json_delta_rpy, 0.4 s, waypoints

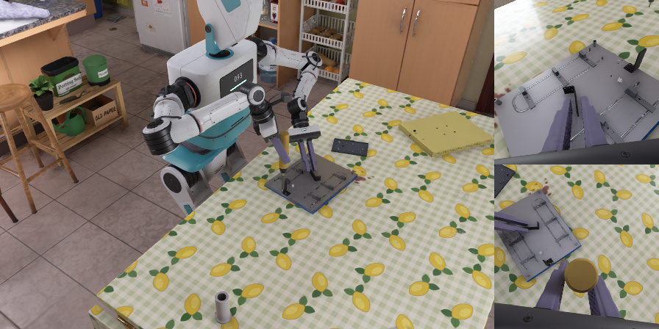R 439 -147 252, 32 26 -91, 62 -78 0, 31. L 422 90 39, 57 -49 -66, -65 -76 0, 16. Base. Camera 1045 -1211 1153, -46 65 -61, 82 57 -2

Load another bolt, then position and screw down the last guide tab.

{"right": {"position": {"x": -0.4, "y": 0.0, "z": 1.2}, "grip": 0.00}, "left": {"position": {"x": -0.3, "y": -0.3, "z": 0.7}, "rotation": {"roll": 0.0, "pitch": -0.1, "yaw": 0.0}, "grip": 0.00}, "base": {"forward": -0.1, "left": 0.0, "turn_left": 0.0}}
